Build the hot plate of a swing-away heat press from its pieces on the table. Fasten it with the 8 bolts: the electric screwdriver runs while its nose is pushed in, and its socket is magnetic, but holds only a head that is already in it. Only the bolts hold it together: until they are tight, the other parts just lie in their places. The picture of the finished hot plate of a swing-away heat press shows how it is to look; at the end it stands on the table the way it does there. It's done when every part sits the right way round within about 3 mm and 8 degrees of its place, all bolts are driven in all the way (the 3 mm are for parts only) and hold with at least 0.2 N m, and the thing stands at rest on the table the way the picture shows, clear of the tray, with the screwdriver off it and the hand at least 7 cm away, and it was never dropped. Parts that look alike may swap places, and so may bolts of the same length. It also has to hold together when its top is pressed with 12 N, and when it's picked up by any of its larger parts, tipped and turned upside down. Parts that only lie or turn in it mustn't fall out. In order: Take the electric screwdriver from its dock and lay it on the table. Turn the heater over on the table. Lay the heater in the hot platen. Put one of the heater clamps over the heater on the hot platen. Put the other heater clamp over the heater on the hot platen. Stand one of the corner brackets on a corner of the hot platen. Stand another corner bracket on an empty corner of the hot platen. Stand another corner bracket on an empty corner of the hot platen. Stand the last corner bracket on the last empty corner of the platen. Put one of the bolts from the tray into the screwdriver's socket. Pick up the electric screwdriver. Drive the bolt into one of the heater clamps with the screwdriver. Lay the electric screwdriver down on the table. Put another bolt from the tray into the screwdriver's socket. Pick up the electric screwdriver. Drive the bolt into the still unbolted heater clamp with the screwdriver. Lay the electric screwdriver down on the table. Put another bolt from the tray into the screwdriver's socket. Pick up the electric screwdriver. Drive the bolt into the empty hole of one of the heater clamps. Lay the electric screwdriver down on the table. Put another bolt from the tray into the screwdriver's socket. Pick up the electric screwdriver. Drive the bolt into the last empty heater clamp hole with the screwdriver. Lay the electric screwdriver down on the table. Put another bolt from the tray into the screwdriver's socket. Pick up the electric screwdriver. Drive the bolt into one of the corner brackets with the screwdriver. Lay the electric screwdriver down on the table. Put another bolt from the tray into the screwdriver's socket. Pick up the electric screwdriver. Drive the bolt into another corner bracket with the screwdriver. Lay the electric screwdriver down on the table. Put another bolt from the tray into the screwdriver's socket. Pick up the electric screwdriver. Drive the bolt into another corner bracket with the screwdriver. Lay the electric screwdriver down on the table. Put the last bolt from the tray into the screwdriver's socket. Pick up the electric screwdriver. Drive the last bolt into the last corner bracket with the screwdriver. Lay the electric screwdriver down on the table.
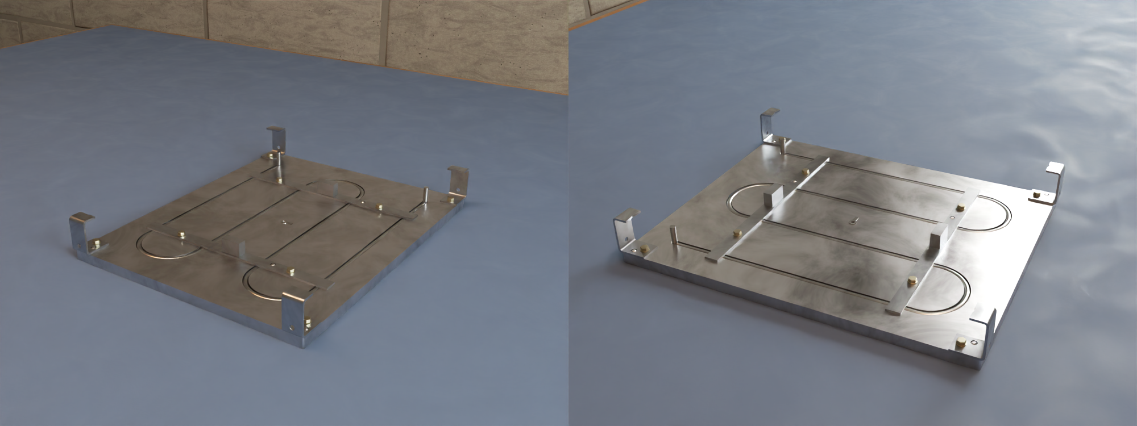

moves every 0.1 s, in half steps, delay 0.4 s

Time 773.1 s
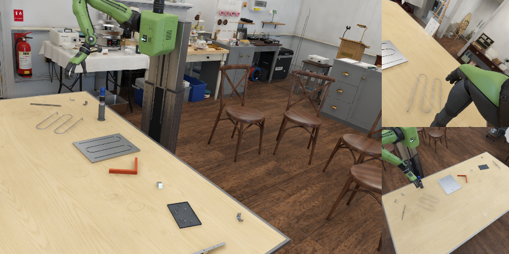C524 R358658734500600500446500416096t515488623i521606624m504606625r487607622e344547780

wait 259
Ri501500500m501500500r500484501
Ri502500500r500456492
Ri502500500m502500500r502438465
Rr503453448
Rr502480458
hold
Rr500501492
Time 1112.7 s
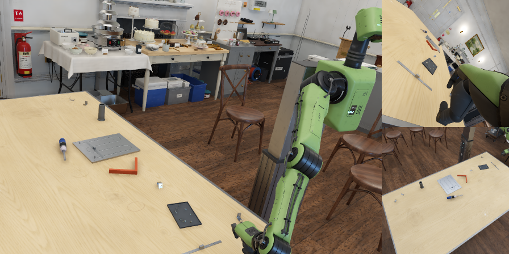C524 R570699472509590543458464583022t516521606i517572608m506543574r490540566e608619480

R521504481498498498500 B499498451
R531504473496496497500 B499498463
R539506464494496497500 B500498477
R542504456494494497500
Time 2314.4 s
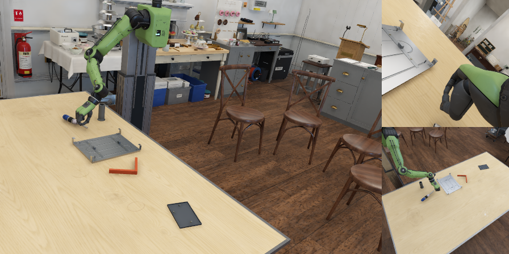C524 R379713686486599498444491418000t517539606i519551608m507545564r490542557e371634767

hold
hold
hold
hold
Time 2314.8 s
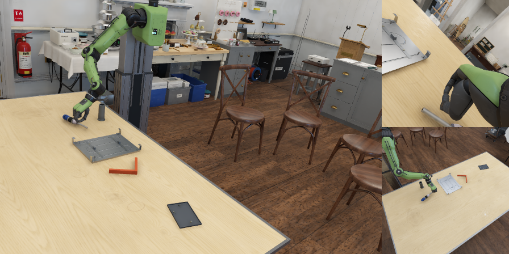C524 R373712693486599499444491418000t517539606i519551608m507545564r490542557e365634774

hold
hold
hold
hold
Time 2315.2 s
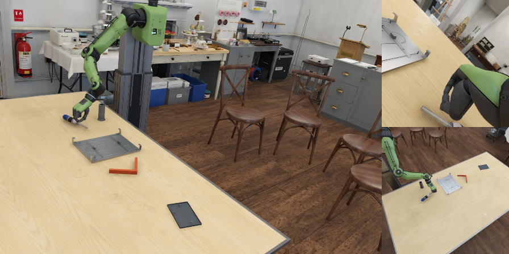C524 R373712693486599499444491418000t517539606i519551608m507545564r490542557e365635775

hold
hold
hold
Rt501503499
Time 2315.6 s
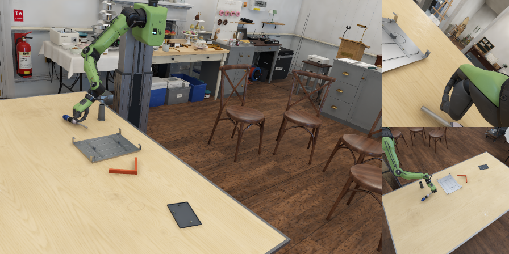C524 R373712693486599499444491418000t517539606i519551608m507545564r490542557e365635775

hold
hold
Rt500503499
hold
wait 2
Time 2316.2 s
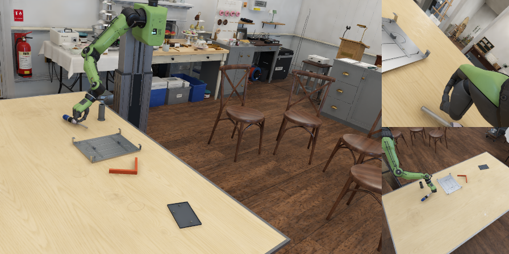C524 R373712693486599499444491418000t518539606i519551608m507545564r490542557e365635775

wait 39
R502500500
R510504500500500498500
R522510500503500496500
R535516498505500495500
R543520495507500495500
R547522496507500495500
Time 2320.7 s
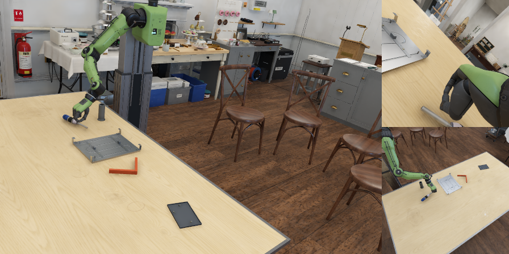C524 R373713693486599499444491418000t518539606i519551608m507545564r490542557e365635775

R545524498507500493500
R534524502507500495500
R519522507507502497500
R505518509
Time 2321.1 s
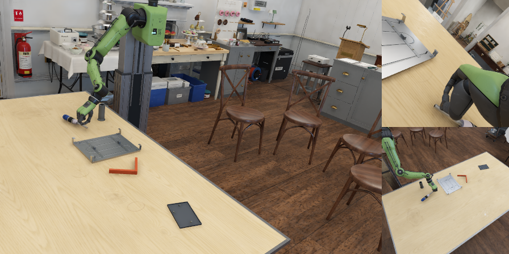C524 R381716693489599502444496417000t518539606i519551608m507545564r490542557e370638774

R495514505
R495510503
hold
hold
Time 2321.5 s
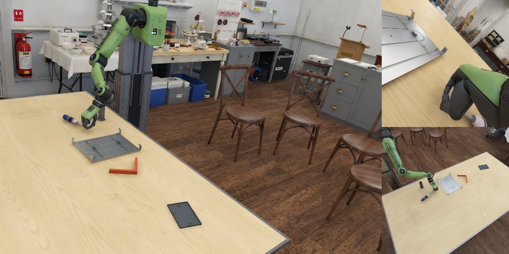C524 R387721694492599507443501418000t518539606i519551608m507545564r490542557e377642773

hold
hold
hold
hold
hold
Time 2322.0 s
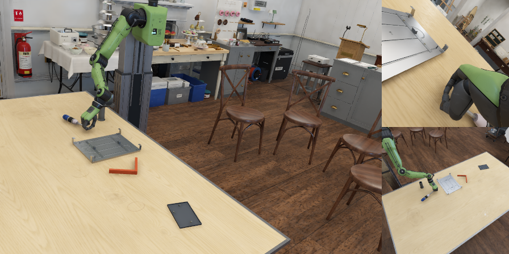C524 R386723694493599508443502418000t518539606i519551608m507545564r490542557e378643773

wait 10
R500500502
R495498503
R491498505
R491498505
R493500505
R493500505
R493500505500500500500
R493500505
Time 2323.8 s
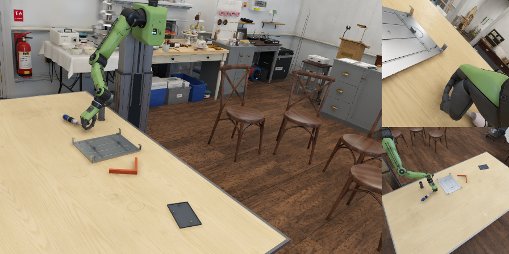C524 R385722695492599507443501418000t518539606i519551608m507545564r490542557e377642774

hold
R496502501
R498502502
R498502502
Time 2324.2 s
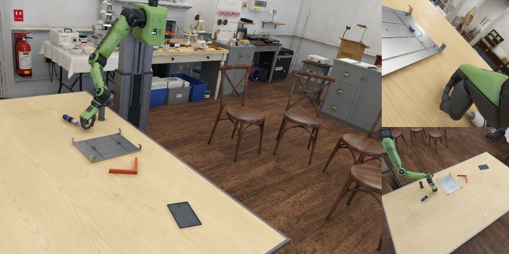C524 R384722695492599507443501418000t518539606i519552608m507545564r490542557e376642774

R500502502
R498502502
R498502502
R498502502496500497500
